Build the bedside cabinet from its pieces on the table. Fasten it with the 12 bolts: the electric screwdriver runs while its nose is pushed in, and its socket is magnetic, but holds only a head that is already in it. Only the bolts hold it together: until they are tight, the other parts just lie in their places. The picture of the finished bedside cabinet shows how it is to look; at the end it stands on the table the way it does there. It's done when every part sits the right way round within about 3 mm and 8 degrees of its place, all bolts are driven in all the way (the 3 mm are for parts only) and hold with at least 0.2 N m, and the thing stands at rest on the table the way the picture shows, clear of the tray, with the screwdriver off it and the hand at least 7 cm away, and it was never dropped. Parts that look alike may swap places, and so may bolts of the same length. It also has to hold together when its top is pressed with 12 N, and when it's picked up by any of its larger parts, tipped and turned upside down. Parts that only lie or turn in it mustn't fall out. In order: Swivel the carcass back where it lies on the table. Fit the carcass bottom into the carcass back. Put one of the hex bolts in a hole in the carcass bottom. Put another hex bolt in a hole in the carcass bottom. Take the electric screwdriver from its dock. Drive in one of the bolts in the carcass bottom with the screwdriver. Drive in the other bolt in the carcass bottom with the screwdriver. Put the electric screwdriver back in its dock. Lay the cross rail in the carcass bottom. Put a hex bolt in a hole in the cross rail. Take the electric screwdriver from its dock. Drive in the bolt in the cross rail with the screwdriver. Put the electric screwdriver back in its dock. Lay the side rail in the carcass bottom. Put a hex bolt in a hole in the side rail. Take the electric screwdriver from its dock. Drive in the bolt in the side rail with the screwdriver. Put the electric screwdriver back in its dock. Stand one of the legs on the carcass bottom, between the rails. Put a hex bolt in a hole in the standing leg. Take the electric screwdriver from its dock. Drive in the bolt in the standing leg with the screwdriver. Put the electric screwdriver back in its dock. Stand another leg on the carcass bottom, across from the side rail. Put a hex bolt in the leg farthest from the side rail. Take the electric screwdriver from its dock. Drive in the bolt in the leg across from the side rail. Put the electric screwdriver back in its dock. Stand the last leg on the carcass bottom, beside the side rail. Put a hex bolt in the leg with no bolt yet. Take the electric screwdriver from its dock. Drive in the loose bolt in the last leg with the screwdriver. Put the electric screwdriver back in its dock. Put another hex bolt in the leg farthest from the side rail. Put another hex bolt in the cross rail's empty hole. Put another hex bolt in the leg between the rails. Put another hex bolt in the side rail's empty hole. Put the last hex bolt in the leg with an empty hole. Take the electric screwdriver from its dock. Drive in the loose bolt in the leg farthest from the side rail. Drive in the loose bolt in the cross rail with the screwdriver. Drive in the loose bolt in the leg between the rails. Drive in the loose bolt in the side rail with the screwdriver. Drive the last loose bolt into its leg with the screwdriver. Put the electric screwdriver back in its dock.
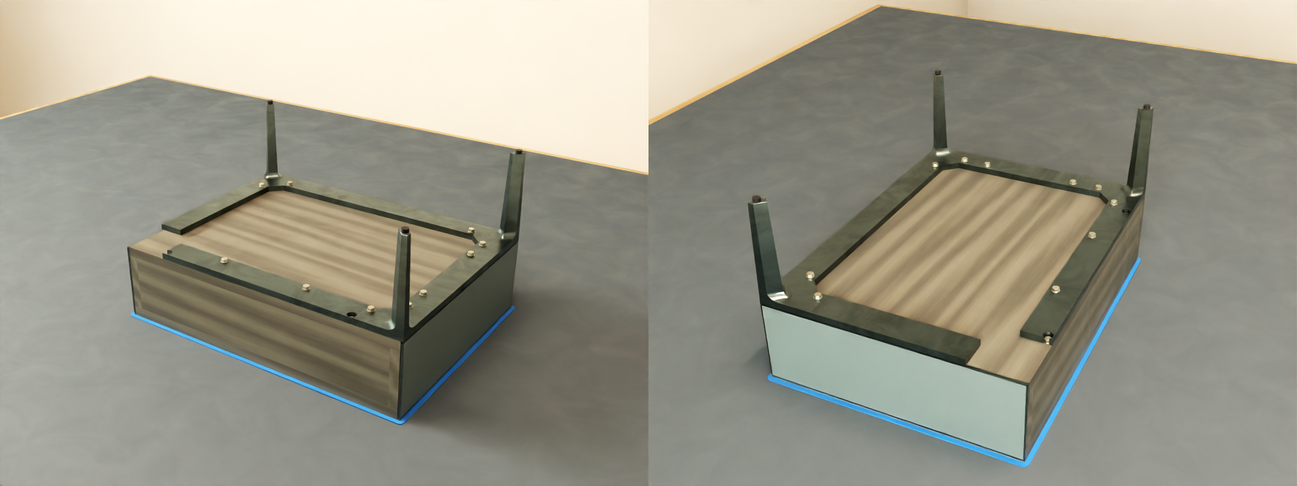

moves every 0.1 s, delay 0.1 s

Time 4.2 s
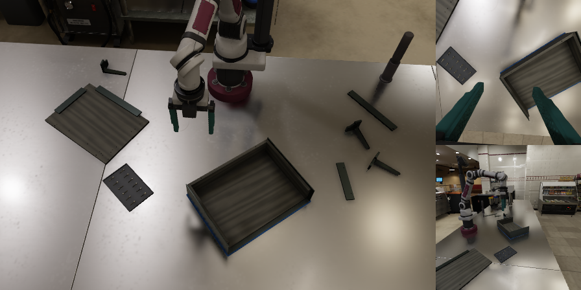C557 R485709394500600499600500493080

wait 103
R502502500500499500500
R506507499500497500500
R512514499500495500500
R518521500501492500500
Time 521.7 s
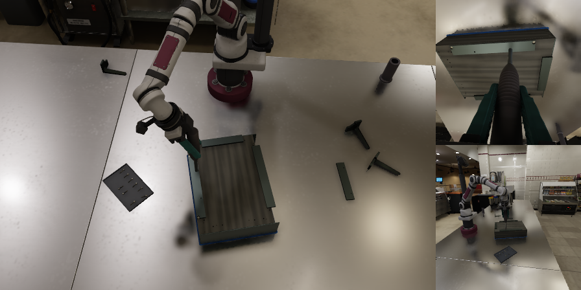C557 R488728391541591499500501600032

hold
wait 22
R502502501
R502498501
R503493501
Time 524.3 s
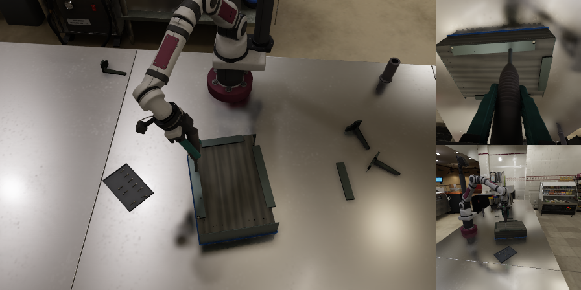C557 R488728391541591499500501600032

R503487501501500499500
R506480499501500500500
R511480496501500501500
R520484492502500503500
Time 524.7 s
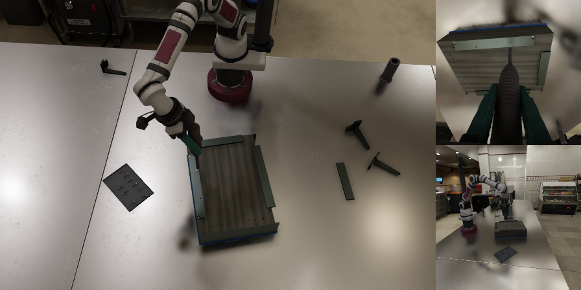C557 R489722390541591500500500600032

R532491487502500504500
R541497485503501505500
R547501486503502505500
R551503488503502505500
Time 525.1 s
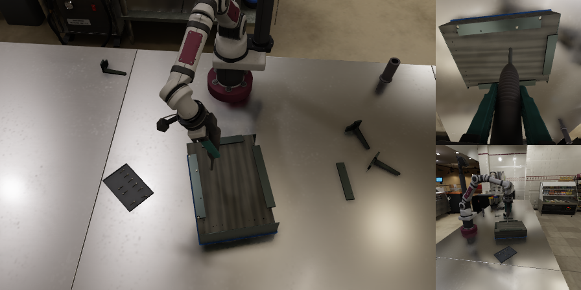C557 R506720385533594504502495600032

R552502490502501505500
R552501492501501505500
R553501493500502504500
R553500495500502504500
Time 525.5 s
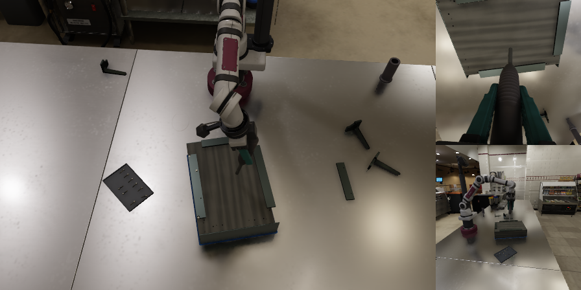C557 R528721381525597506504493600032

R552500500500502504500
R551499503499502504500
R552499504498502503500
R554500504498501502500
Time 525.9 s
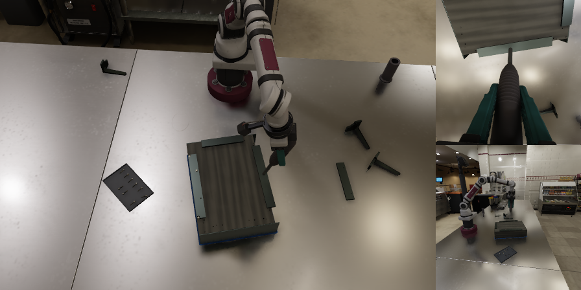C557 R549721382519598505507494600032

R553501506498501502500
R553501508498502502500
R552500512498502502500
R552498516497502501500
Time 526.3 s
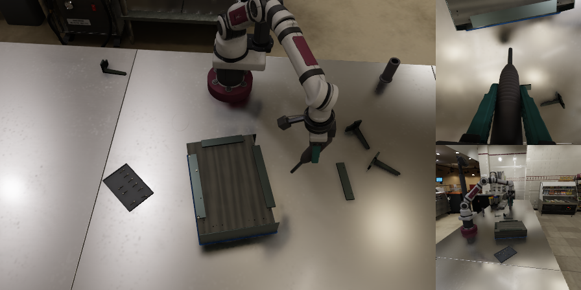C557 R569721384515599502509497600032

R550497518497502500500
R550496520497502500500
R549496523498502500500
R548497525497502499500
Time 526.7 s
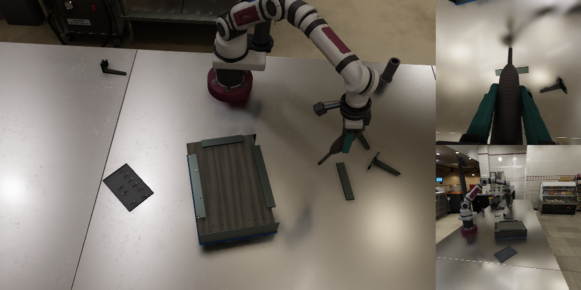C557 R592720393513599497513501599032

R546497528
R545498530497501498500
R545499531497502498500
R544500532498502498500
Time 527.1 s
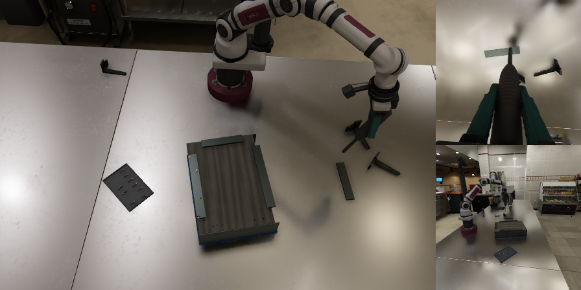C557 R609720404514599493514505599032

R542500534498501497500
R540500537498501497500
R538498538498501497500
R535497539498501496500
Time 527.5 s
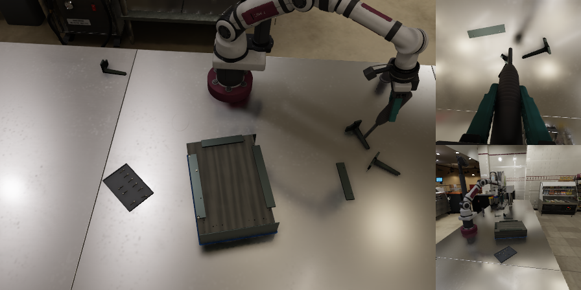C557 R628720420517598489517508598032

R533496542499501496500
R531495544499501496500
R530494544499501496500
R530493546500501495500
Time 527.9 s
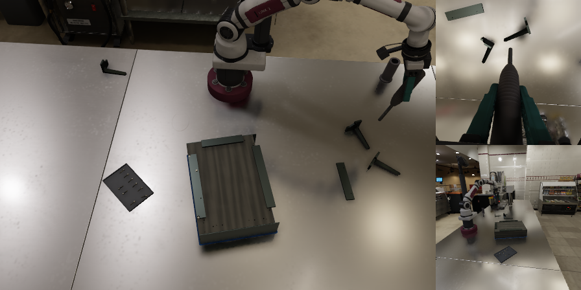C557 R640719436521597486519510598032

R530494548500501495500
R528494550500501495500
R525494552501501495500
R523494553501501495500
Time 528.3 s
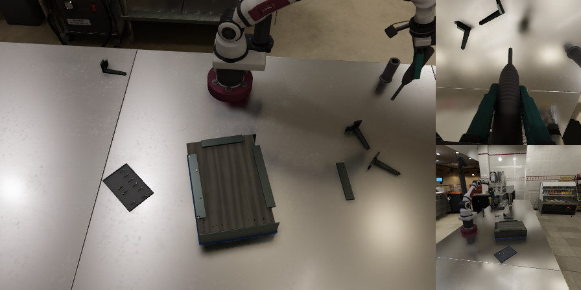C557 R653716459528595485522509597032

R520497553501500495500
R518498554501500495500
R516499555502500495500
R514498554503500495500
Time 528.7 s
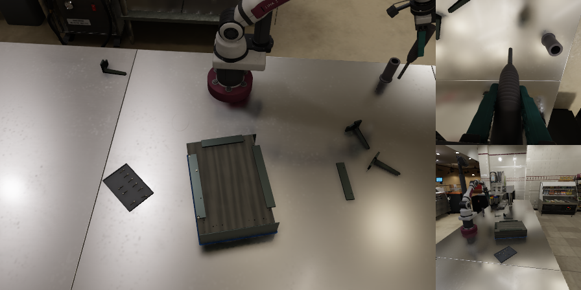C557 R661715482534593486523506597032

R511498552503500495500
R509499547502500495500
R507505537502500496500
R505513527
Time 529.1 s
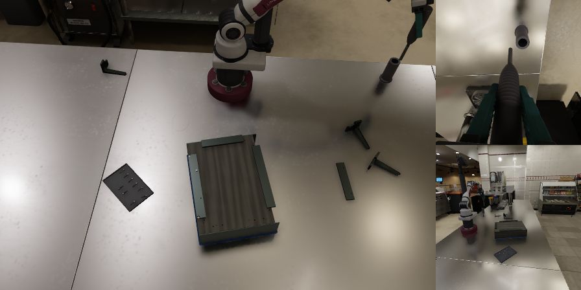C557 R665716501540591488524502597032

R502521515501500499500
R500528507501500499500
R499532502
R499534500
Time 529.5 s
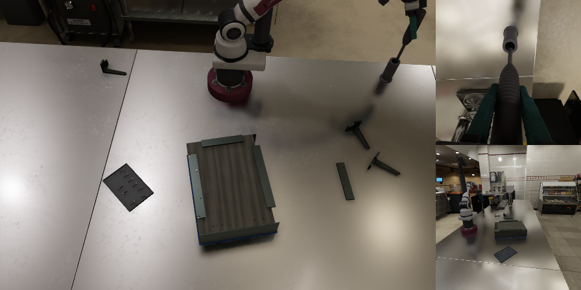C557 R665727505541591490524500597032

R499535499
R500533498
R500528499
R501520499
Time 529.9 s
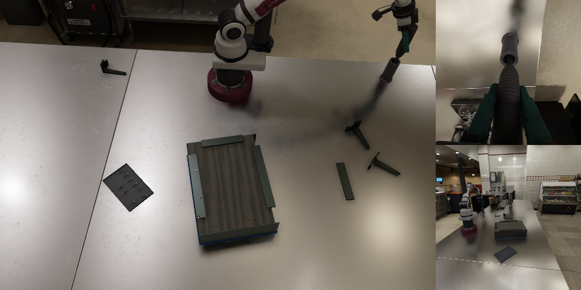C557 R666741505541591490524500597032

R500515500
R500509500
R500507500
hold
